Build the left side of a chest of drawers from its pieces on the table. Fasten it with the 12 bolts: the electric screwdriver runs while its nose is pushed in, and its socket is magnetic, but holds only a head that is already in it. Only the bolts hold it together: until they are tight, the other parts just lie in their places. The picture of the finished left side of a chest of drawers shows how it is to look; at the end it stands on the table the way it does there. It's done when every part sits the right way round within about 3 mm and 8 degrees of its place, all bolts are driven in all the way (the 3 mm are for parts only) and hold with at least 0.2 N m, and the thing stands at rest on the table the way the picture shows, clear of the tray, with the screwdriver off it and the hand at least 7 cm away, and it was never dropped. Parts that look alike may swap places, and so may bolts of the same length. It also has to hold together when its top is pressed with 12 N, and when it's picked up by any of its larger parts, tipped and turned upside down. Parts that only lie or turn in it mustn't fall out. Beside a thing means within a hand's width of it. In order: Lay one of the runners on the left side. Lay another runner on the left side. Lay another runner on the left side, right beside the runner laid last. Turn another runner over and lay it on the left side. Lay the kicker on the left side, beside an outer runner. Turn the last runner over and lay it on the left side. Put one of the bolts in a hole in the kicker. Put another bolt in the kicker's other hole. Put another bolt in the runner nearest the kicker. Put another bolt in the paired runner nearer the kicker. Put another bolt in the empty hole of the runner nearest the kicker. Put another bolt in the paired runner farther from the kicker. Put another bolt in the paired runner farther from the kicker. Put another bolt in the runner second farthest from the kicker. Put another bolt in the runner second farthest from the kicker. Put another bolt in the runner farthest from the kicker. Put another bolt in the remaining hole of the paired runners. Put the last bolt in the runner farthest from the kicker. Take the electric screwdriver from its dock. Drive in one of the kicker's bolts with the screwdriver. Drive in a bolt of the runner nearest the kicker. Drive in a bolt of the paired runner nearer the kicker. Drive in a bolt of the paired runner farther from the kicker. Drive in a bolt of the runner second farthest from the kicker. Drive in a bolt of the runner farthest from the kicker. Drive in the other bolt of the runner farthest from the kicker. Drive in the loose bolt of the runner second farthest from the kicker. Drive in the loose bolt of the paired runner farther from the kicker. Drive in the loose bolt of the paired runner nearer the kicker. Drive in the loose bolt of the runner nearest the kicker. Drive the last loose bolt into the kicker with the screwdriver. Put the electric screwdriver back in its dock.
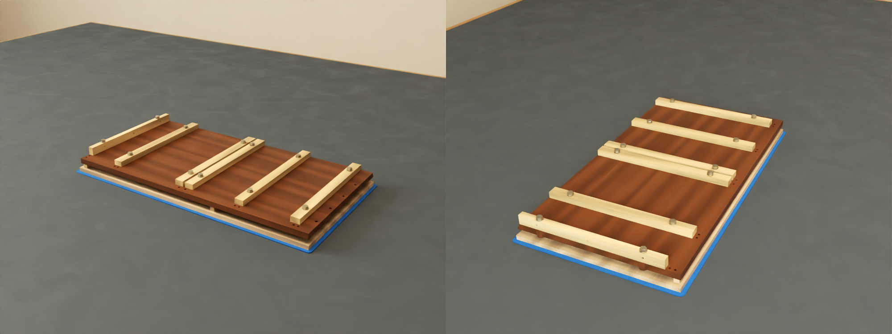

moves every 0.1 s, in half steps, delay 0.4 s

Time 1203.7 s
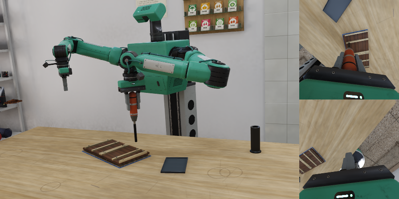C511 R377566696500600500465500594000e370503789 L477577594499600500406499466034e568543583

L502516504
L501506502
L501500502
L501498502
L500500500
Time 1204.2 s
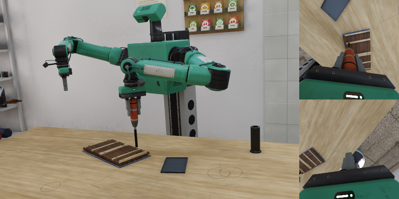C511 R377566696500600500465500594000e370503789 L477584595499600500406500466034e569546583

L500500500499500498500
hold
hold
hold
hold
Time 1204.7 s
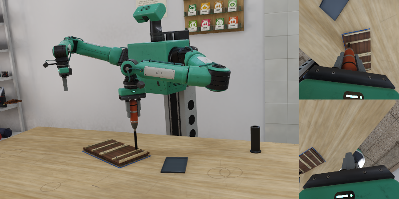C511 R377566696500600500465500594000e370503789 L477586595499600500406499466034e569547583

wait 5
L501502502
L501504502
hold
L503504501
hold
L503504501
hold
L502506499
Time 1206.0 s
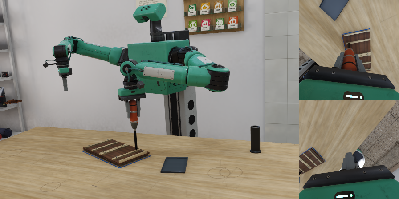C511 R377566696500600500465500594000e370503789 L477586595500600500406500466034e568547583

hold
hold
hold
hold
L503504501
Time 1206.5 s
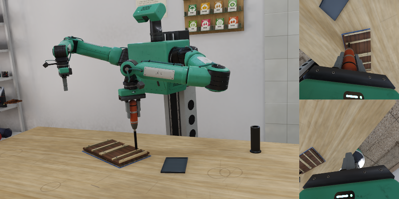C511 R377566696500600500465500594000e370503789 L477586595499600500406500466034e568547583

L503506501
hold
hold
hold
hold
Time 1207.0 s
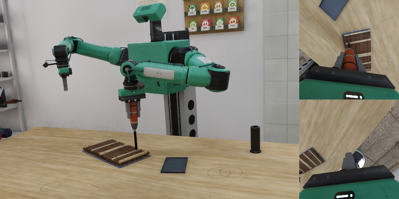C511 R377566696500600500465500594000e370503789 L477586595499600500406500466034e568547583

hold
L503506501
hold
hold
hold
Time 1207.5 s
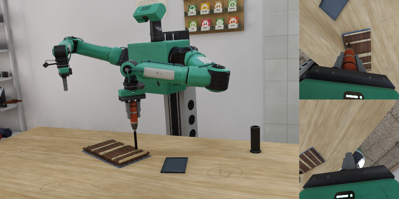C511 R377566696500600500465500594000e370503789 L477587595499600500406500466034e569547583

hold
hold
L502506499
hold
hold
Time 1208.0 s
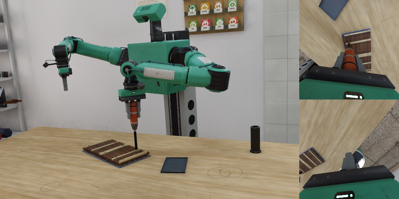C511 R377566696500600500465500594000e370503789 L477587595499600500406499466034e569548583

L501504502
hold
hold
L503506501
hold
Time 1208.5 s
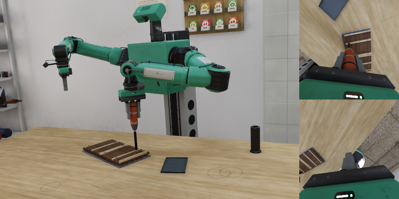C511 R377566696500600500465500594000e370503789 L477587595499600500406500466034e569548583

hold
L502504499
hold
Le475608521
hold
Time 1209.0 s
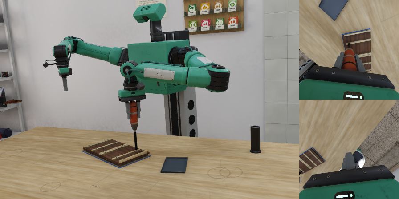C511 R377566696500600500465500594000e370503789 L477587595499600500406500466034e568548583

hold
hold
hold
hold
hold
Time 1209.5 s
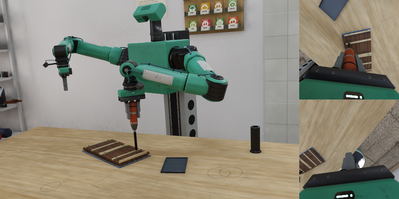C511 R377566696500600500465500594000e370503789 L477587595500600500406500466034e565560585

hold
L503506501
hold
hold
hold
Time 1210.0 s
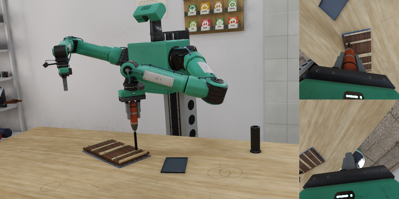C511 R377566696500600500465500594000e370503789 L477587595499600500406500466034e566561586

hold
hold
hold
L500506500
hold
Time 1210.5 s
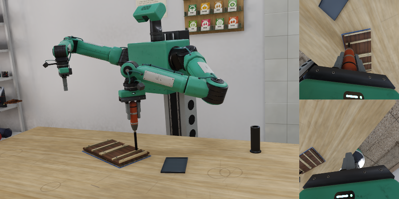C511 R377566696500600500465500594000e370503789 L477588595499600500406499466034e566561586

hold
hold
hold
hold
hold
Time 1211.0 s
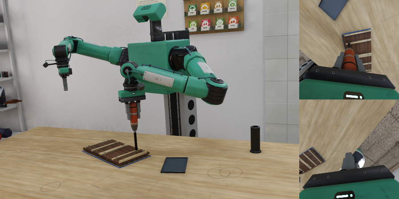C511 R377566696500600500465500594000e370503789 L477588595500600500406500466034e565561586

L503506501
hold
hold
hold
hold
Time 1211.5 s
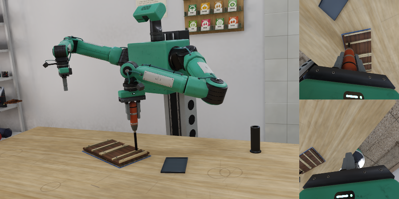C511 R377566696500600500465500594000e370503789 L477588595500600500406500466034e565561586

hold
hold
hold
hold
hold
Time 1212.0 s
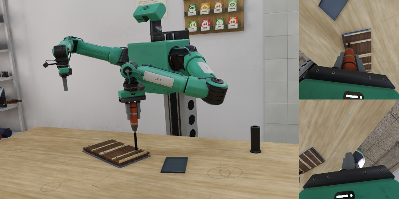C511 R377566696500600500465500594000e370503789 L477588595500600500406500466034e566561586

L502506499
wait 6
Le476568520
hold
hold
hold
hold
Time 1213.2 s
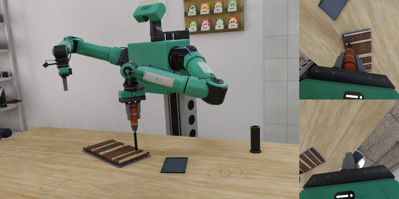C511 R377566696500600500465500594000e370503789 L477588595500600500406500466034e566561586

hold
hold
hold
hold
hold
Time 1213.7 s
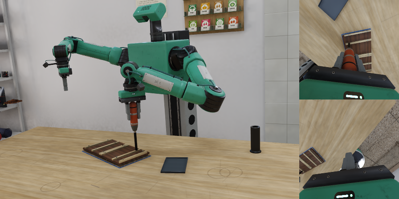C511 R377566696500600500465500594000e370503789 L477588595500600500406500466034e563569588

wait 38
L503504501
L503492501e502488495
L502478499e503468488
L505462493e507450483
L514442482e515432481
L525444468e531428485
L534458455500500500500e540434492
L531476458e536454496
L521488470
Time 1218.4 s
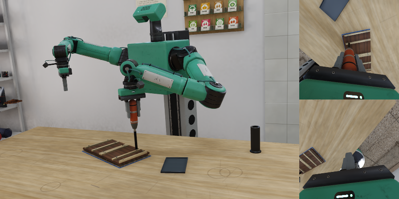C511 R377566696500600501465500594000e370503789 L477584594500600500406500466034e564563586

L513494485e509488500
hold
hold
hold
hold
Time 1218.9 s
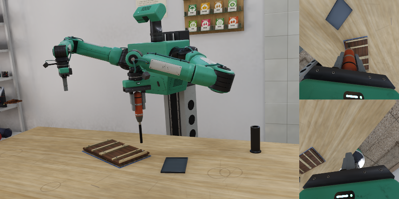C511 R377566696500600501465500594000e370504789 L484576584500600500406500466034e573549584

hold
hold
L501496502
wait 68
L502502504
L501516506e502490499
L499528507
L499530507e503500501
L501526506
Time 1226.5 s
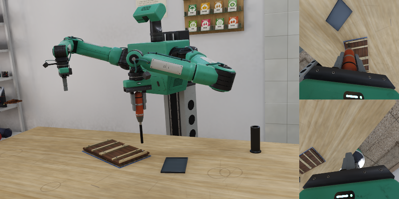C511 R377566696500600500465500594000e370503789 L484575583500600500406500466034e574548584

L502514504
L501506502
L499502503
L499500503
L501502502
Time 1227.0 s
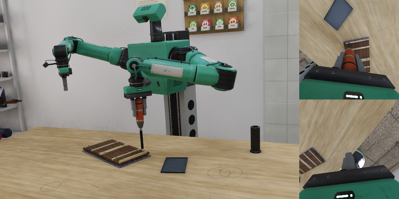C511 R377566696500600500465500594000e370503789 L484583585500600500406500466034e575547585

hold
hold
hold
hold
hold
hold
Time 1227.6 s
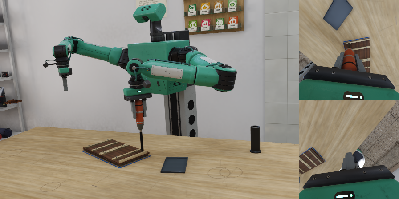C511 R377566696500600500465500594000e370503789 L484584585500600500406500466034e575548585

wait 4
L501504502
hold
L500504500
L500504500
L501506502
hold
hold
hold
L502506499
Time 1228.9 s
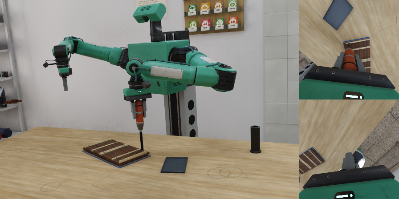C511 R377566696500600500465500594000e370503789 L484585585500600500406501466034e575548585

hold
hold
hold
L501504502
L501506502
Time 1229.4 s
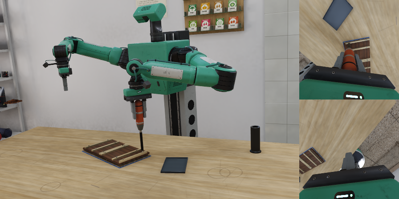C511 R377566696500600500465500594000e370503789 L484585585500600500406500466034e575548585

hold
hold
hold
L501506502
hold
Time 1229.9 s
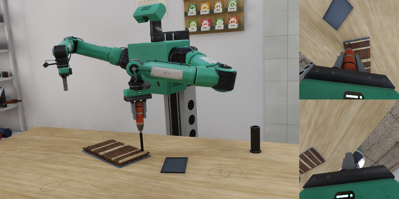C511 R377566696500600500465500594000e370503789 L484585585500600500406500466034e575548585

hold
L500506500
hold
hold
L501506502
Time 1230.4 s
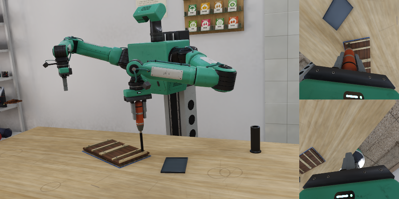C511 R377566696500600500465500594000e370503789 L484586585500600500406500466034e575548585

hold
hold
hold
L503506501
hold
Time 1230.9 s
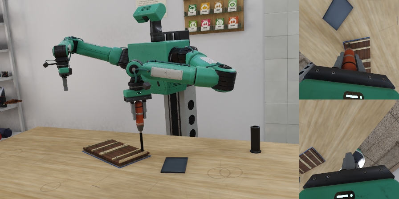C511 R377566696500600500465500594000e370503789 L484586585501600500406501466034e575548585

hold
L500506500
hold
L501506502
hold
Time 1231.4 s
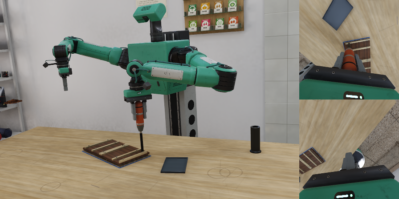C511 R377566696500600500465500594000e370503789 L484586585500600500406500466034e576548585

hold
hold
Le473600518
hold
hold
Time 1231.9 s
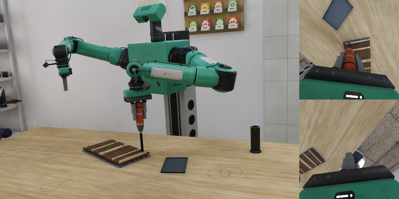C511 R377566696500600500465500594000e370503789 L484586585500600500406500466034e575548585

hold
hold
hold
L500506500
hold
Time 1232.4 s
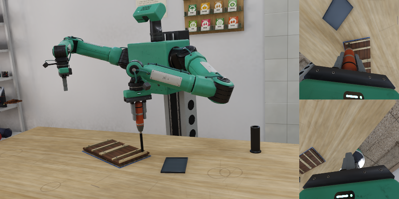C511 R377566696500600500465500594000e370503789 L484586585500600500406500466034e572561587

hold
L501506502
hold
hold
hold
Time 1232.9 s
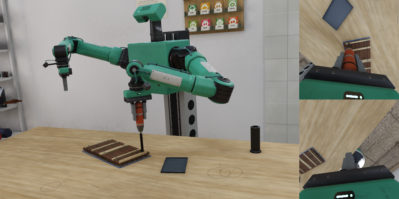C511 R377566696500600500465500594000e370503789 L484586585500600500406501466034e572561587

hold
L500506500
hold
L501506502
hold
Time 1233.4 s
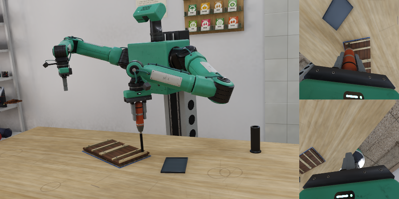C511 R377566696500600500465500594000e370503789 L484587585500600500406500466034e572561587

hold
hold
L502506499
hold
L501506502
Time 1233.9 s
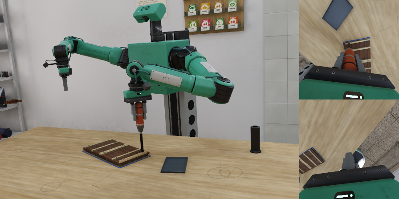C511 R377566696500600500465500594000e370503789 L484587585501600500406500466034e572561587

L501506502
hold
hold
hold
L501506502
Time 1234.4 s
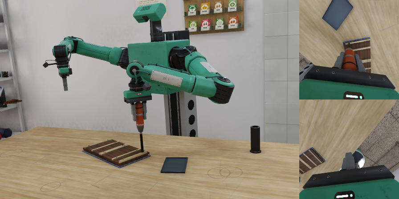C511 R377566696500600500465500594000e370503789 L484587585500600500406500466034e572561587

hold
hold
L500506500
L500508500
hold
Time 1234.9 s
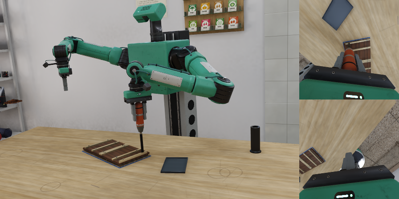C511 R377566696500600500465500594000e370503789 L484587585500600500406500466034e572561587

L501506502
hold
hold
hold
hold
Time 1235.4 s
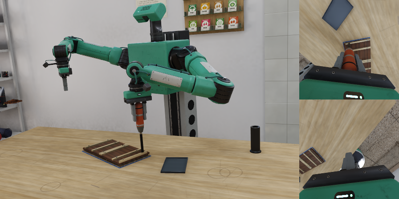C511 R377566696500600500465500594000e370503789 L484587585501600500406501466034e572561587

hold
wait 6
Le473576522
hold
hold
hold
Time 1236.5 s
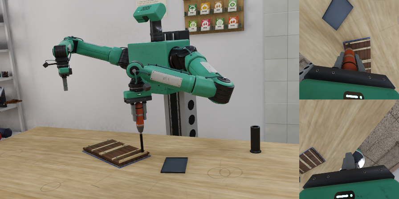C511 R377566696500600500465500594000e370503789 L484587585500600500406500466034e572561587

hold
hold
hold
hold
hold
